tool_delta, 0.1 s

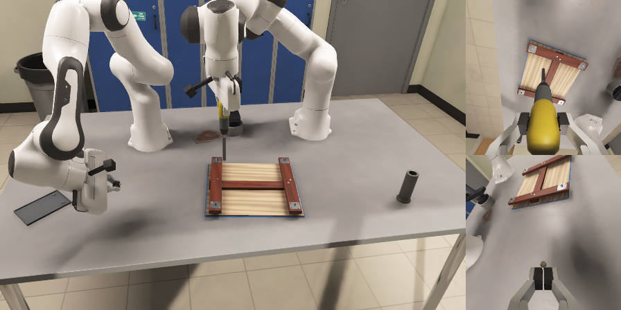R -339 684 862, 74 54 40, 20 40 -90, 2. L -18 461 951, 3 100 1, -33 0 94, 34. Camera 1576, 1 55 84, 100 -2 0

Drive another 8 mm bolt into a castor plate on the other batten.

R544514524507520478498 L500500499500500500466
